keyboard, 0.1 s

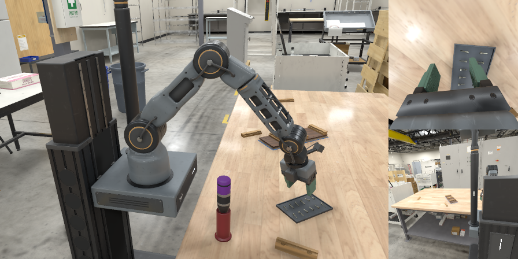R 336 567 866, 27 95 14, 65 -7 -76, 63. Base. Camera 616, -1 38 92, 100 3 0

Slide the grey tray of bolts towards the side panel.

> d2 s13 i1 e4 j1
